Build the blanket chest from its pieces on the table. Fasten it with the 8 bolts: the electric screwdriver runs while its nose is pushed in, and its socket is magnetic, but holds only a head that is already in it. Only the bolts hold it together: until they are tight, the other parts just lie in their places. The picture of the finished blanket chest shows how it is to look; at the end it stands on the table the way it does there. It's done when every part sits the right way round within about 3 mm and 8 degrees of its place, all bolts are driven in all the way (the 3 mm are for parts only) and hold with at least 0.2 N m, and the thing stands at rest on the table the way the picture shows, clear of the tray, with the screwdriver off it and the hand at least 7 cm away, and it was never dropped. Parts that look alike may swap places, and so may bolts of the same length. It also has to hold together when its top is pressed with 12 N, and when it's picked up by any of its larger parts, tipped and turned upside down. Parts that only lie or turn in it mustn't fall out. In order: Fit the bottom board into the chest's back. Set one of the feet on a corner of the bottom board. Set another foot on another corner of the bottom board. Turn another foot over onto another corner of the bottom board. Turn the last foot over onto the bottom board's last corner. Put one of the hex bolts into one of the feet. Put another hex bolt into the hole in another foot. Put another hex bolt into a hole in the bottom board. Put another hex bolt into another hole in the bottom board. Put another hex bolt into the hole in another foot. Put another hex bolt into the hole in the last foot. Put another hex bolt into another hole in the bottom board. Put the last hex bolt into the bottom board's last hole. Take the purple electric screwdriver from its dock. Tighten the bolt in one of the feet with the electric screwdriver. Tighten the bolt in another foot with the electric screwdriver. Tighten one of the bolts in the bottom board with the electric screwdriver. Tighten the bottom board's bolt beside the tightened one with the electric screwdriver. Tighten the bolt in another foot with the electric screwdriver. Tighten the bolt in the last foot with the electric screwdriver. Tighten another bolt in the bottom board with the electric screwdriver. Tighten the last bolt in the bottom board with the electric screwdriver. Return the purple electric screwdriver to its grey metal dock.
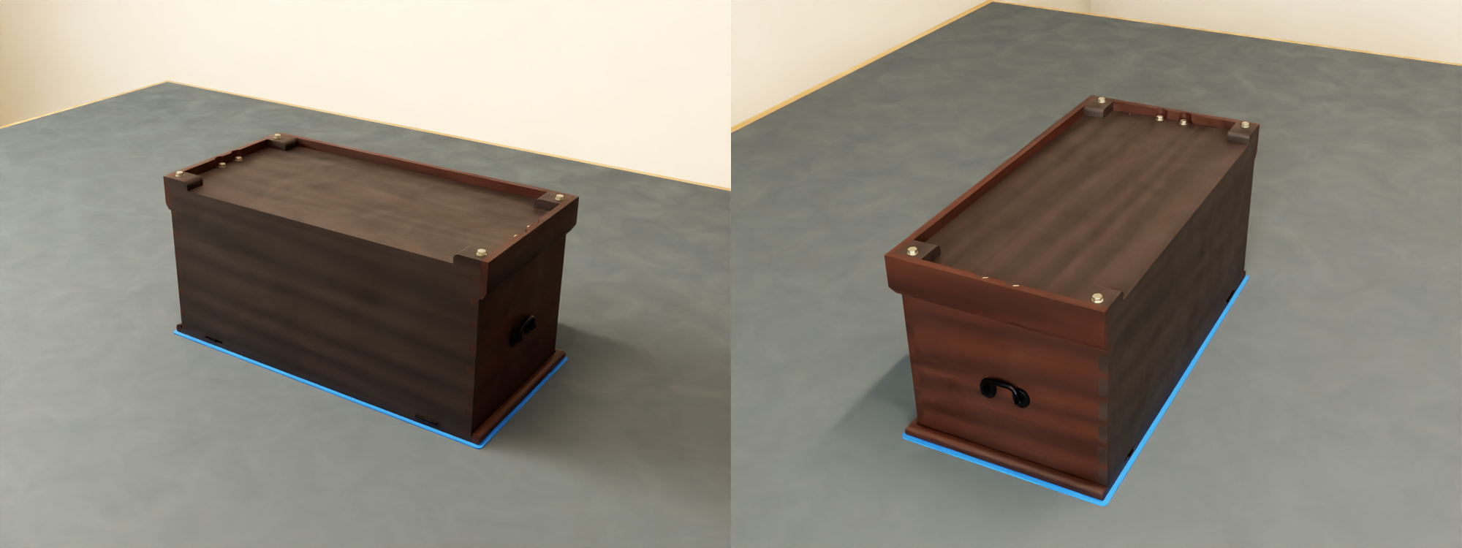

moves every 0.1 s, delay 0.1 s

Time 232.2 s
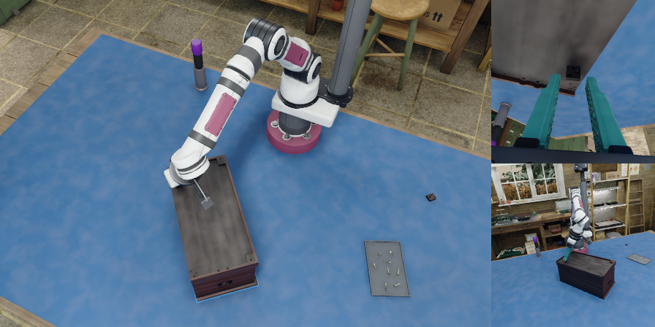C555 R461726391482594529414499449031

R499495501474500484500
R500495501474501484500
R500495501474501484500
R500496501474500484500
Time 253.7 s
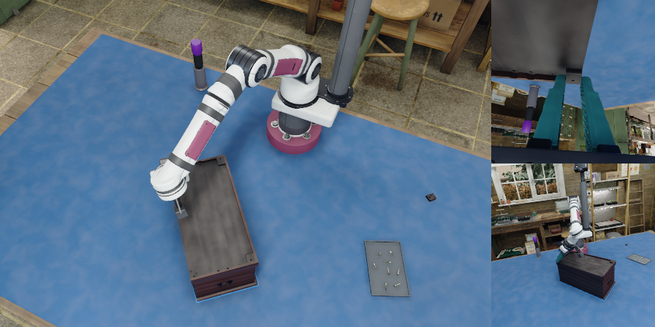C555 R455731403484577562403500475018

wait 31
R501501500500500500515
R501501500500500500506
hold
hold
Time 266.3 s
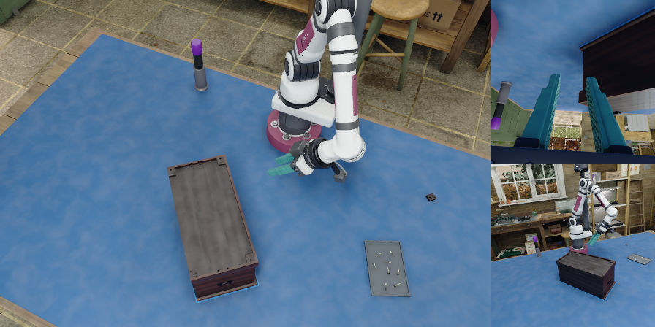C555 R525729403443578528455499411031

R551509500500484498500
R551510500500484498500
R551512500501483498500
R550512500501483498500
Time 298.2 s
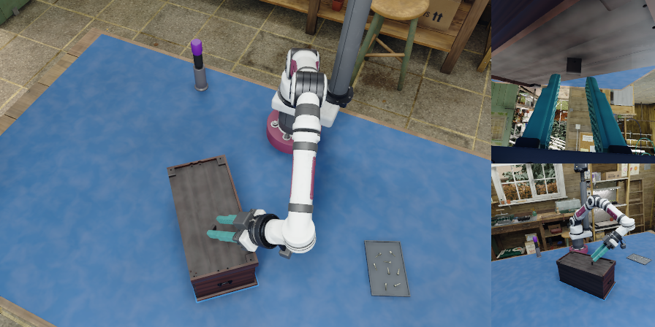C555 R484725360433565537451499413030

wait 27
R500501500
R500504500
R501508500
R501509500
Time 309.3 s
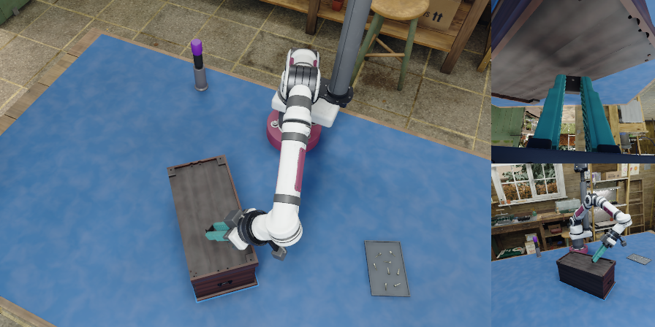C555 R482725356449582527441490420018

R493496484477511482500
R493496484477511483500
R493497484477511483500
R493499485477511483500
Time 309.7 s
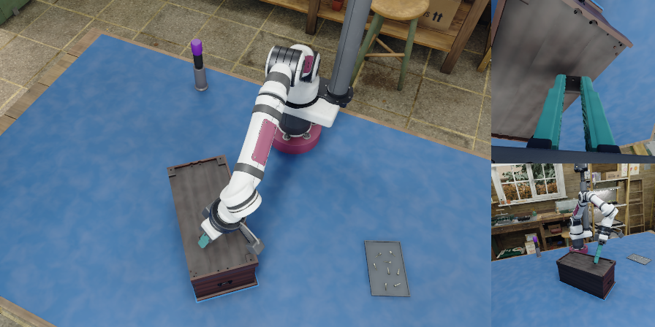C555 R480724349475597504425484435018

R493499485477511482500
R493499485477511482500
R493500485477511482500
R494501486477511483500
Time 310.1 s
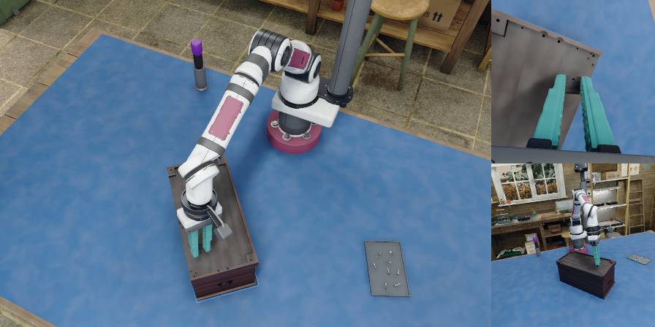C555 R477724342500596473412487454018

R495501487478511484500
R495504487480510485500
R494507488483508487500
R495509492488506491500
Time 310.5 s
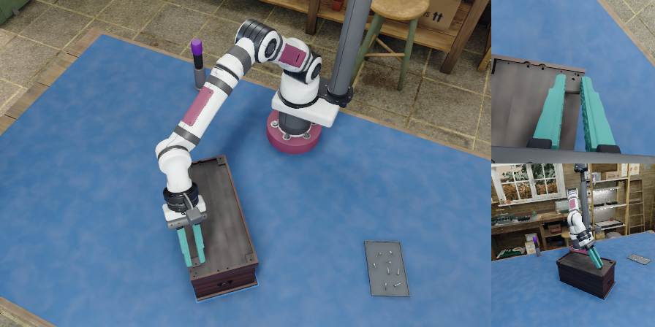C555 R475725337513584448405496469018

R498511496
R500510499
hold
hold
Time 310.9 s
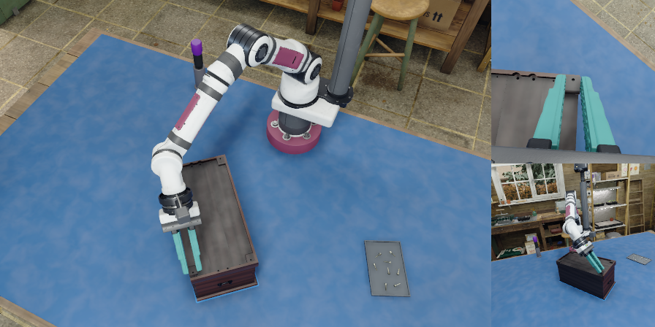C555 R474728334517577438403500474018

hold
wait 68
R500501500
R499503501
R499505501
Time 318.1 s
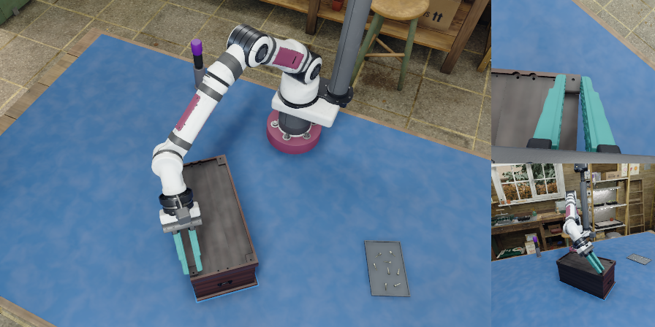C555 R474729334517577438403500474018

R499504500
R500503499
R500502499
R500502499
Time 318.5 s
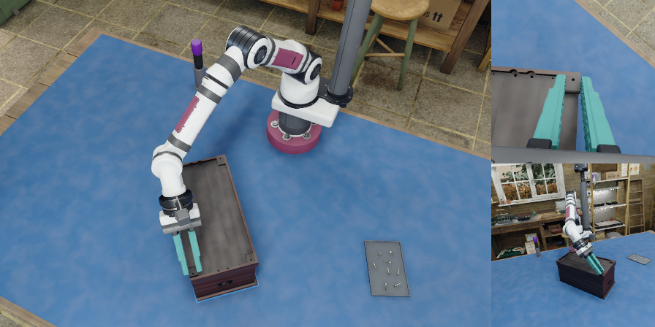C555 R474731334517577438403500474018

R500501499
hold
R500501499
R500501500
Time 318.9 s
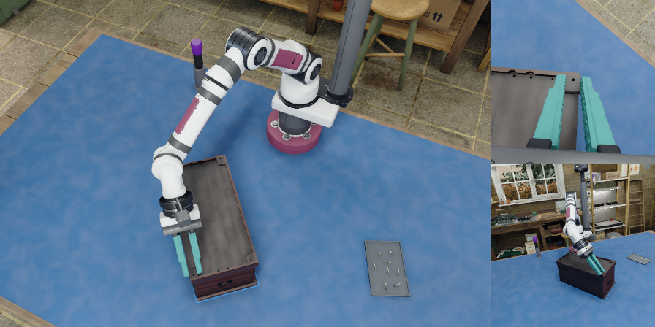C555 R474731334517577438403500474018

R500501500
R500502500
hold
hold
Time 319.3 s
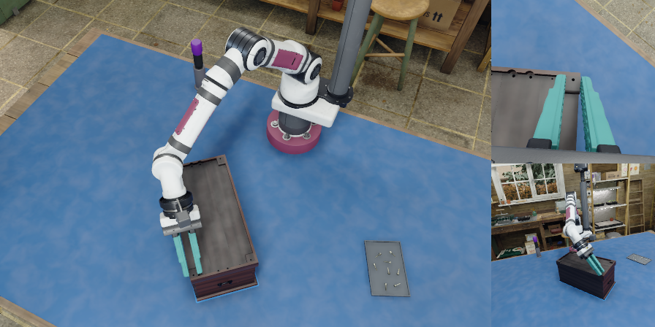C555 R474732334517577438403500474018

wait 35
R500501500500500500514
R500501500500500500506
hold
hold
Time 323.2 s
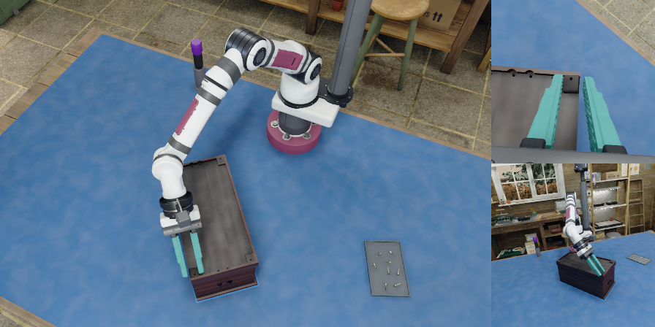C555 R474732334517577438403500474024

hold
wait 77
R500498500
R501490500
R504483499500500500490
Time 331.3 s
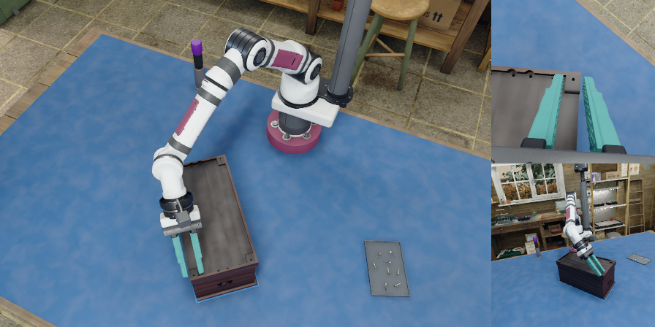C555 R474731334517577438403500474024

R518482498
R535487498
R547495500
R552501502
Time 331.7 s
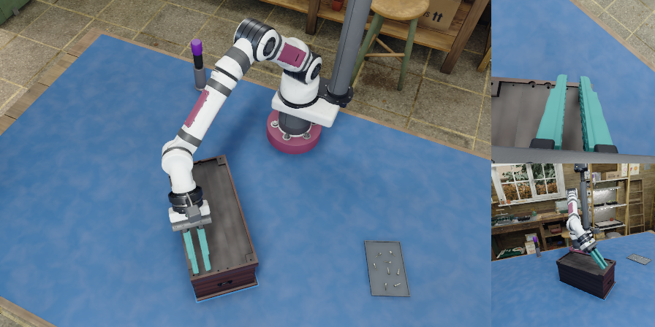C555 R485725334516577438403500474014

R553505503500498499500
R554508503499496499500
R554510504499494499500
R553510506499493499500
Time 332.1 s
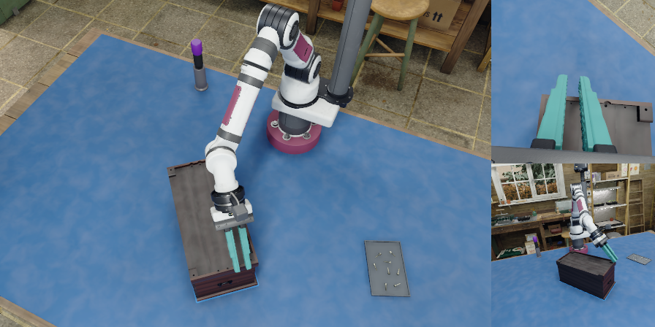C555 R507727335518576438404500471014

R553511507498492498500
R553512508498491498500
R552514509498491498500
R551514510498491498500
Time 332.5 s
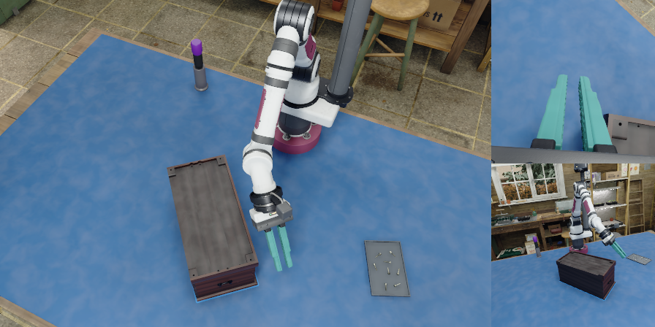C555 R530732338526574438408500461014

R550515511498491498500
R550515512498492498500
R550516513498492498500
R550517514498491498500
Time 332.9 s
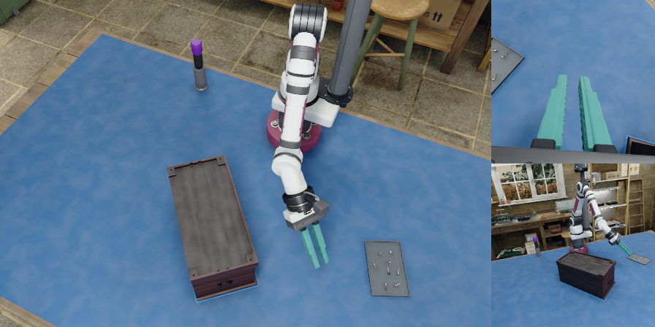C555 R548737342534571439412500452014

R550517516498491498500
R549516518498491498500
R548517518498491497500
R548519517498491497500
